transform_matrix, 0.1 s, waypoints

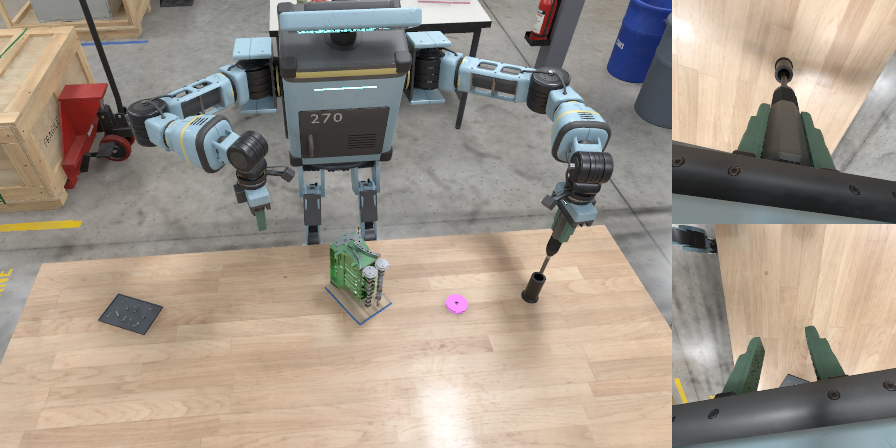R 450 -246 304, 0 1 -100, 96 27 1, 45. L 538 501 274, 0 0 -100, -100 -7 0, 31. Base. Camera 1338 -128 1191, -69 6 -72, 9 100 0
right matrix: -0.270 0.963 0.005 0.450 0.963 0.270 0.005 -0.246 0.004 0.006 -1.000 0.304; gripper: 0.045
left matrix: 0.068 -0.998 -0.002 0.538 -0.998 -0.068 0.002 0.501 -0.002 0.002 -1.000 0.274; gripper: 0.031
base: 0.000 0.000 0.000

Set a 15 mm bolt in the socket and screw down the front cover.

right matrix: -0.270 0.963 -0.009 0.450 0.963 0.270 0.012 -0.246 0.014 -0.005 -1.000 0.303
left matrix: 0.081 -0.997 0.001 0.537 -0.997 -0.081 -0.004 0.501 0.004 0.000 -1.000 0.281; gripper: 0.000
base: 0.000 0.001 0.000
